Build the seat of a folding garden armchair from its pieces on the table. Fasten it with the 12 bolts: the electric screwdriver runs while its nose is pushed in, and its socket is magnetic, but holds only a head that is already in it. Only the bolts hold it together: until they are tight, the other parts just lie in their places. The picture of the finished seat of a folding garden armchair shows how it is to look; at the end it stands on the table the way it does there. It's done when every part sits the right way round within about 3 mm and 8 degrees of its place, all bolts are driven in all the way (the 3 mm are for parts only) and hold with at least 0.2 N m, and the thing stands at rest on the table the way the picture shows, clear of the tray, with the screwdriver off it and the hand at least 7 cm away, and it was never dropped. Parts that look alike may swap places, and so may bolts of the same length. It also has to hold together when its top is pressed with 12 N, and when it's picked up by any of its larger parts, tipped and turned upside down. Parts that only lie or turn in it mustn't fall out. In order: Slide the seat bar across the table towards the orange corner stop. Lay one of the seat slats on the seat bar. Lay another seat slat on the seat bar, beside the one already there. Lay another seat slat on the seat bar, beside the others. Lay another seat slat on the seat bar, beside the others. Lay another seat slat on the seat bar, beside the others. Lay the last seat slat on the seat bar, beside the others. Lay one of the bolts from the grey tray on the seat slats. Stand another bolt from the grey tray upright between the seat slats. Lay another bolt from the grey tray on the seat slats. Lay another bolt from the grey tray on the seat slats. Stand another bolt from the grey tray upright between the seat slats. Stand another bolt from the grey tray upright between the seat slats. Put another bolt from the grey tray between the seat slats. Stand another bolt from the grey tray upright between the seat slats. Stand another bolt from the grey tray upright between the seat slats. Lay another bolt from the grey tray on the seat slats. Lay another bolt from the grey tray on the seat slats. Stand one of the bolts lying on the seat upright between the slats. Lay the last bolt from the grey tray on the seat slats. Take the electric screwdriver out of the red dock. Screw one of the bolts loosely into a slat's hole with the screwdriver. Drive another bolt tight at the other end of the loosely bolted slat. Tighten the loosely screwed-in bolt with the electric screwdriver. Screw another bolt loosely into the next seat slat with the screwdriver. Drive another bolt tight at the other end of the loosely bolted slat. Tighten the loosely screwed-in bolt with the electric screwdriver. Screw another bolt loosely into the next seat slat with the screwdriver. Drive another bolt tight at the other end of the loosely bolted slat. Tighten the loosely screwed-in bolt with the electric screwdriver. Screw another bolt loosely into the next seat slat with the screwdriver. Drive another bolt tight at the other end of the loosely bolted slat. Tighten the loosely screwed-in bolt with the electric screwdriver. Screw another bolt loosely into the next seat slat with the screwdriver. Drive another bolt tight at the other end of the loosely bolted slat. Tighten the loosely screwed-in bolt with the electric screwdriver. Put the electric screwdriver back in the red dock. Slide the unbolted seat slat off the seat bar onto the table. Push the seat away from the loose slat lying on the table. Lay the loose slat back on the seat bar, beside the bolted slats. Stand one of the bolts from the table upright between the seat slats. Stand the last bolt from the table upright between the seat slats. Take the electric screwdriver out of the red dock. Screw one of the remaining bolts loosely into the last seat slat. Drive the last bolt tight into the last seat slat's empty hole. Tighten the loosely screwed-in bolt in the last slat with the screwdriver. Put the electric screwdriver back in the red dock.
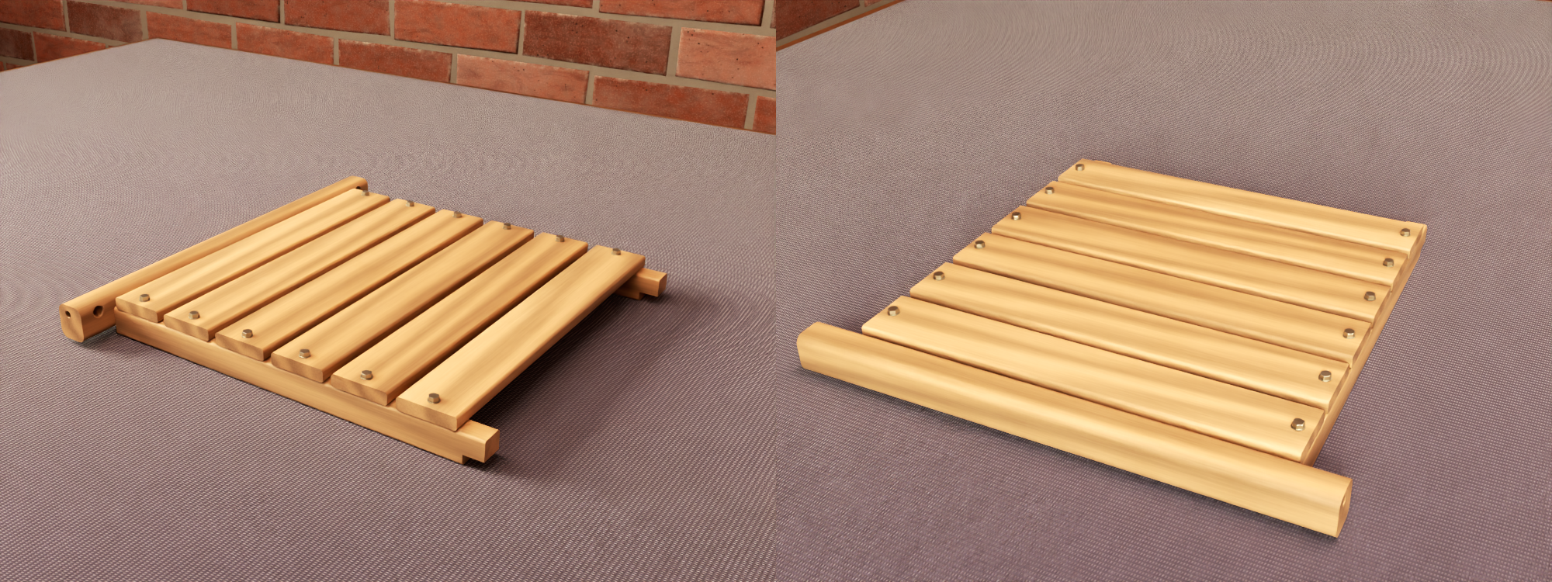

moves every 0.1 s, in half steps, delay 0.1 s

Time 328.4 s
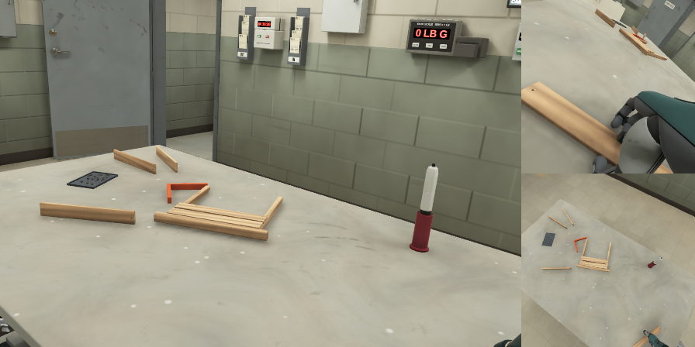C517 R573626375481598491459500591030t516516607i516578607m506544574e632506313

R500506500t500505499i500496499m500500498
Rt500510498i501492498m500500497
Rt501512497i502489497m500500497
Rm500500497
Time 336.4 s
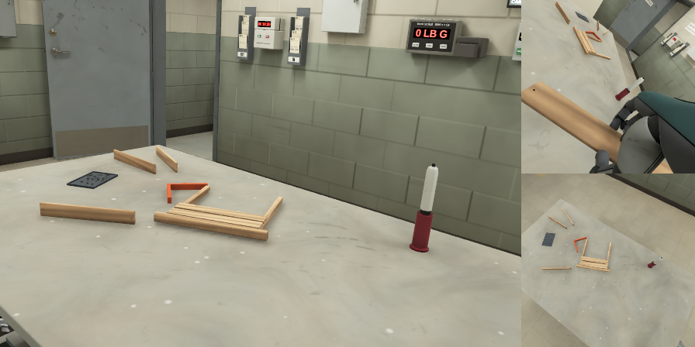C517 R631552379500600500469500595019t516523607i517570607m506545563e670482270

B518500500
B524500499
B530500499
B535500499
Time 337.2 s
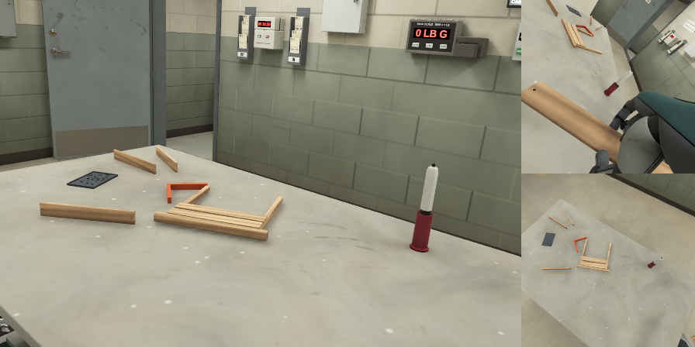C517 R648552398500600500470500595019t516523607i517570607m506545563e685482288

R502500500 B560500499
B563500499
B567500498
R502500502 B570500498
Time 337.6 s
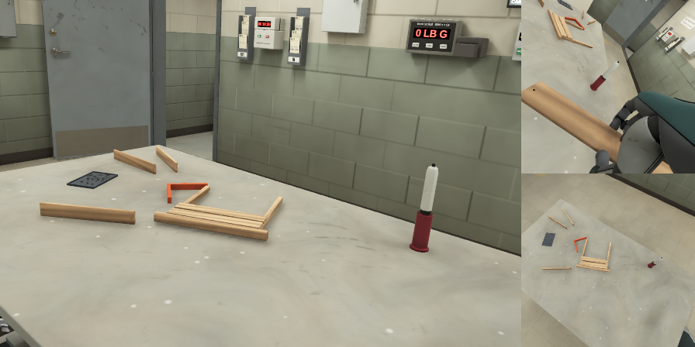C517 R665552418500600500470500595019t516523607i517570607m506545563e701482306

B573500498
B575500498
Ri501491498 B576500498
R500498500500500500500 B577500498
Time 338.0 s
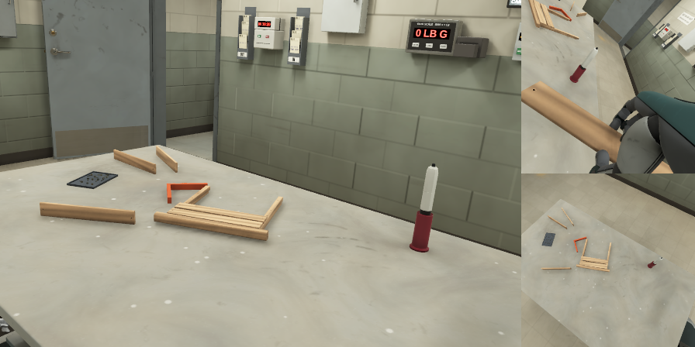C517 R686552441500600500470500596019t516523607i517570607m506545563e720482329

B577500498
B578500498
B577500498
R500500498 B576500498
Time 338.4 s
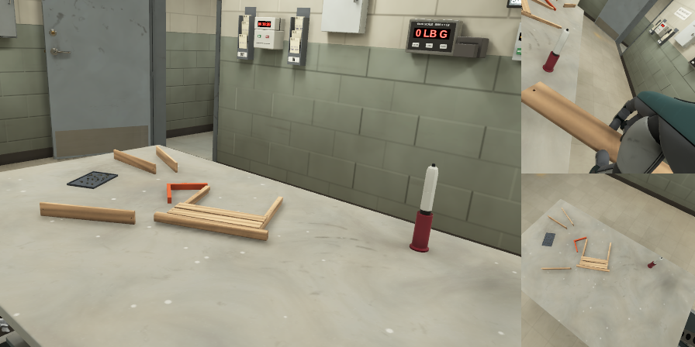C517 R710552469500600500471500596019t516523607i517570607m506545563e746482359

B575500498
B573500499
B570500499
B567500498
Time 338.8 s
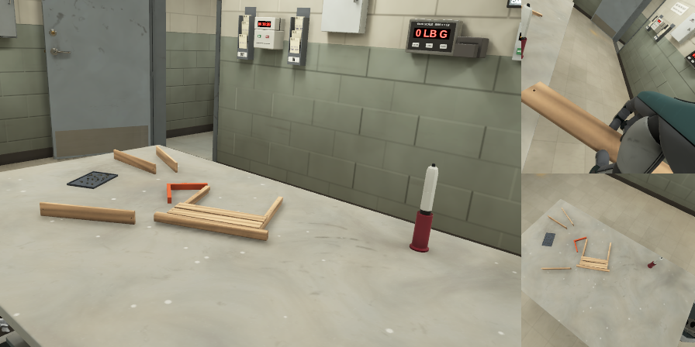C517 R728552489500600500471500596019t516523607i517570607m506545563e762482376

B564500498
B560500499
B556500499
B551500499
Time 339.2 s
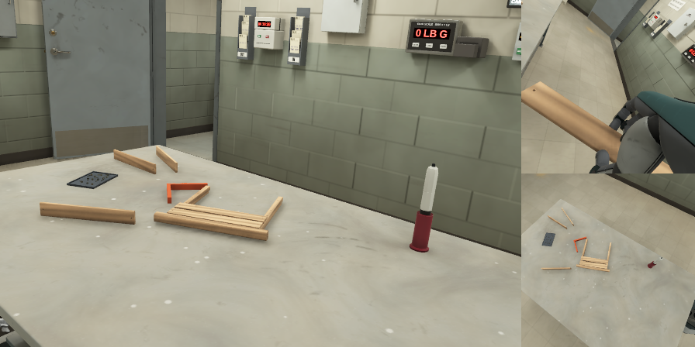C517 R746552508500600500472500596019t516523607i517570607m506545563e779482396

B546500499
B541500499
B536500499
B530500499
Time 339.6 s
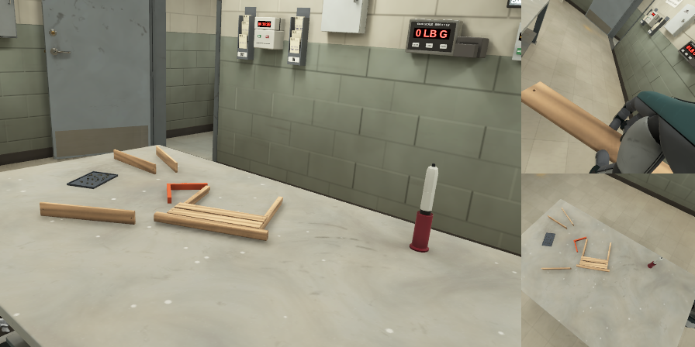C517 R760552524500600500472500596019t516523607i517570607m506545563e795482414

B524500499
B518500500
R498500500 B512500500
hold
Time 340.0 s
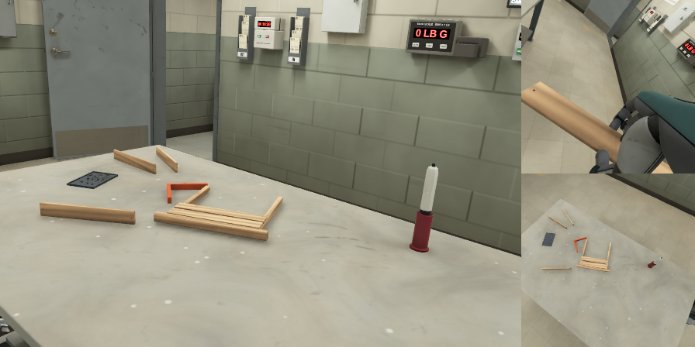C517 R765552530500600500472500596019t516523607i517570607m506545563e800482420

R496498498 B502500503
R492498496500498500500 B504500508
R486500496500496500500 B509500516
R480502496500494500500 B513500523
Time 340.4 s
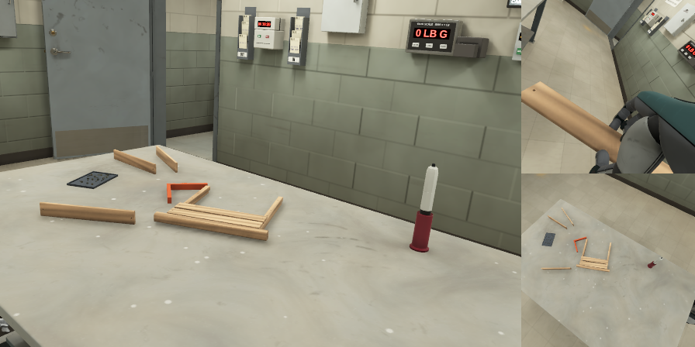C517 R763552530500600500470500595019t516523607i517570607m506545563e801482421

R474500494500494500500 B517500530
R472498490500494500500 B521501536
R474500492500494500500 B525501543
R476500490500494500500 B528501548
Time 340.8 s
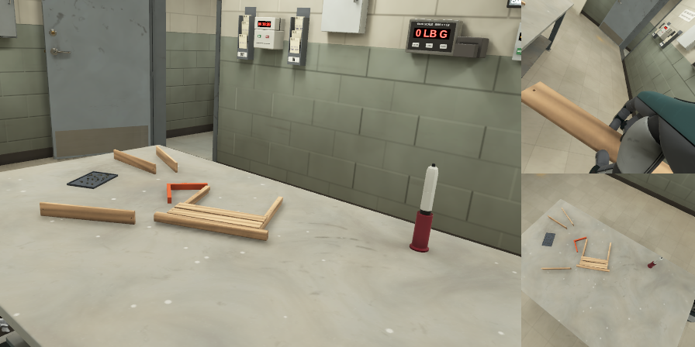C517 R750552531500600500455500589019t516523607i517570607m506545563e805482430

R476500488500494500500 B532501554
R478500488498494500500 B535502560
R478500488498494500500 B538502566
R480500486500494500500 B541502569
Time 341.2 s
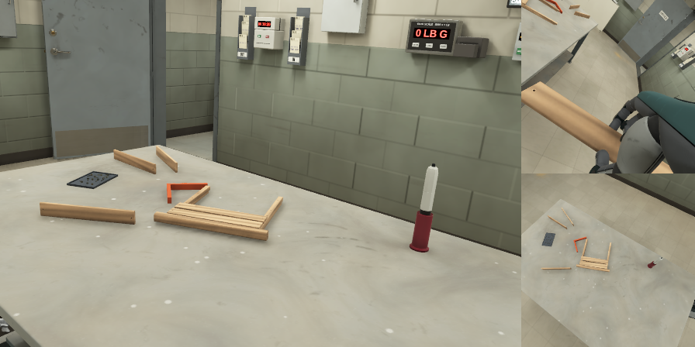C517 R737552531501600500440501580019t516523607i517570607m506545563e808482439

R484500486500496502500 B543503573
R486500488500496502500 B546503579
R484500486500496500500 B547504581
R488500488500496500500 B549504583
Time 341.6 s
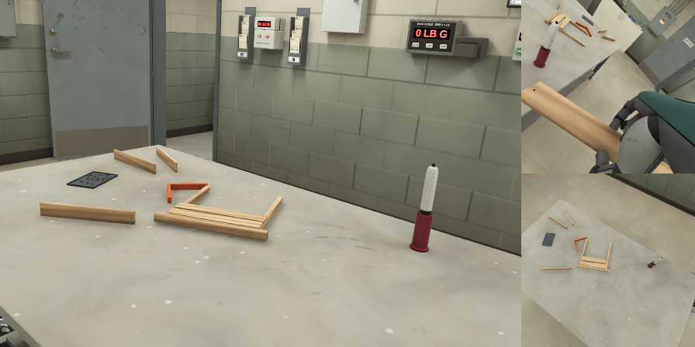C517 R717552527500600500420500560019t516523607i517570607m506545563e811482461

R492500490 B550504585
R496500492500498500500 B551504585
R496500492500498500500 B552504588
R496500492500498500500 B552504588
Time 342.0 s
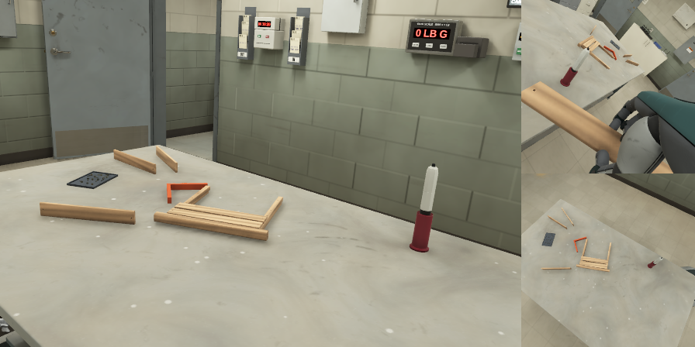C517 R701552521500600500407500536019t516523607i517570607m506545563e809482482

B552505589
B552505588
B551504586
R500500504 B550504582
